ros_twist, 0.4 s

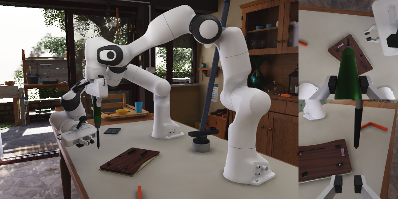R 620 -50 121, -47 82 -32, 87 48 -4, 18. L 596 30 319, 1 0 -100, 9 -100 0, 33. Camera 863 1145 487, -42 -90 -14, -90 43 -1

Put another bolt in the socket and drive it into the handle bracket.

right_twist: {linear: {x: -0.087, y: -0.203, z: -0.019}, angular: {x: -0.55, y: 0.00, z: -0.14}}
right_gripper: {position: 0.018}
left_twist: {linear: {x: -0.138, y: 0.079, z: -0.089}, angular: {x: 0.00, y: 0.00, z: 0.00}}
left_gripper: {position: 0.000}
